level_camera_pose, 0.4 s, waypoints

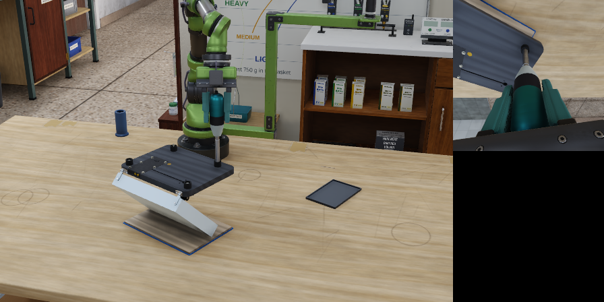R -28 539 1436, -1 96 -29, 100 0 -3, 39. Camera 840, 0 40 92, 100 1 0
R493635609499596471600500497039

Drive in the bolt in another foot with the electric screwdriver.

R493636609499596471600500497029
